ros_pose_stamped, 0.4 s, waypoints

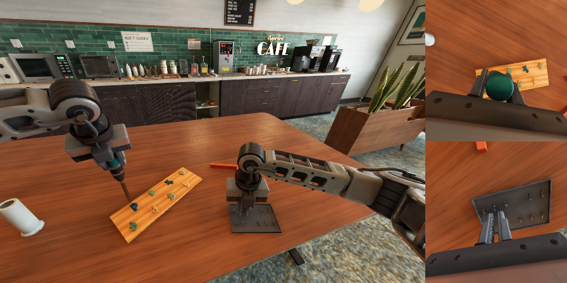R 399 -162 29, 0 0 -100, -20 -98 0, 9. L 499 196 194, 38 13 -92, 34 -94 0, 33. Base. Head -10 31. Camera 129 -16 457, 85 -15 -51, -18 -98 0
right_pose: {position: {x: 0.3990, y: -0.1615, z: 0.0292}, orientation: {x: 0.995, y: -0.102, z: -0.001, w: 0.001}}
right_gripper: {position: 0.0087}
left_pose: {position: {x: 0.4989, y: 0.1958, z: 0.1942}, orientation: {x: -0.964, y: -0.171, z: -0.201, w: 0.034}}
left_gripper: {position: 0.0327}
base: {forward: 0.0000, left: 0.0000, turn_left: 0.000}
head: {pan: -0.181, tilt: 0.533}

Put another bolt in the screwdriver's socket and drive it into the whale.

right_pose: {position: {x: 0.4010, y: -0.1619, z: 0.0252}, orientation: {x: 0.995, y: -0.095, z: -0.002, w: -0.005}}
right_gripper: {position: 0.0093}
left_pose: {position: {x: 0.4986, y: 0.1939, z: 0.1922}, orientation: {x: -0.964, y: -0.171, z: -0.201, w: 0.034}}
left_gripper: {position: 0.0225}
base: {forward: 0.0001, left: 0.0001, turn_left: 0.000}
head: {pan: -0.188, tilt: 0.533}
